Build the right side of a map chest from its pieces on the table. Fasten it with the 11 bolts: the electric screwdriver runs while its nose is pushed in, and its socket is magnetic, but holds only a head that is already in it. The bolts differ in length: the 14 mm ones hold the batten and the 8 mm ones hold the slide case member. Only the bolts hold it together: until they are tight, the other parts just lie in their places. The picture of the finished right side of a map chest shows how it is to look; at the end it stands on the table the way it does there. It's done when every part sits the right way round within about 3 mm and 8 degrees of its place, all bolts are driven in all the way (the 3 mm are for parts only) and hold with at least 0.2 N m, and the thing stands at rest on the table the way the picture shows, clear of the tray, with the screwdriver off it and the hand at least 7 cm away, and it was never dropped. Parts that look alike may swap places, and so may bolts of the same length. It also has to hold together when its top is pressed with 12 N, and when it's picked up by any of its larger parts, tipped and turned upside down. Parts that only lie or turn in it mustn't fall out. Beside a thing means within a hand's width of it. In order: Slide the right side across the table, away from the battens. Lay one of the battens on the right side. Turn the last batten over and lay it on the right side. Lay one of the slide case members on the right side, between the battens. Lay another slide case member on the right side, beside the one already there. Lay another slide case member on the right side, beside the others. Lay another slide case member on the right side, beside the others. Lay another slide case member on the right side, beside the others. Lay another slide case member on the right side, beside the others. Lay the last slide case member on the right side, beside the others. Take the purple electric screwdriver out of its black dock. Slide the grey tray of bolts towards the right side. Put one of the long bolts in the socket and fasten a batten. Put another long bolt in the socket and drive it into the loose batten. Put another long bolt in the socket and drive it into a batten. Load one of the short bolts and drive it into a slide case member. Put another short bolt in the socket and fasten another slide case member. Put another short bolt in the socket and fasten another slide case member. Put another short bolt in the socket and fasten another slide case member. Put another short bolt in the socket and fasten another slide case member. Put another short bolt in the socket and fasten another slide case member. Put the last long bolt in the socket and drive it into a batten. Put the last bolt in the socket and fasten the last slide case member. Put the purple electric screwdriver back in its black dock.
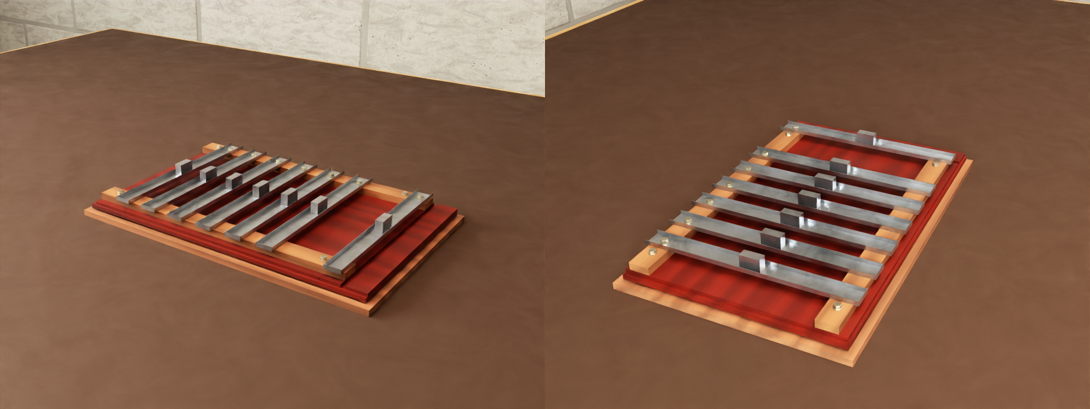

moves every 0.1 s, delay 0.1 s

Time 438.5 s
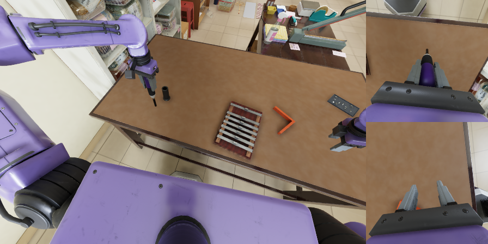C562 R665629294531595494469505405050e633575215 L464603351499600500409499542031e402530298

R509499497
hold
hold
hold
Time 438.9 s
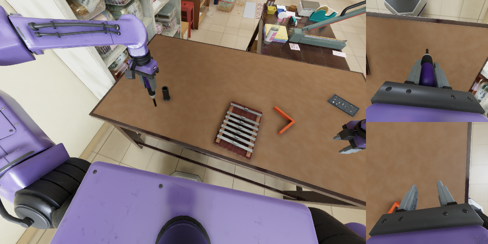C562 R670629293533594494482500402050e633575214 L464603351500600500409499542031e402530298

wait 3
L499499499 B500500502
R498500503500499500500 L497499498500499500500 B500500508
R496500510500498500500 L492499497500498500500 B500500516
R492499518500497500500 L486499496500497500500 B500500524
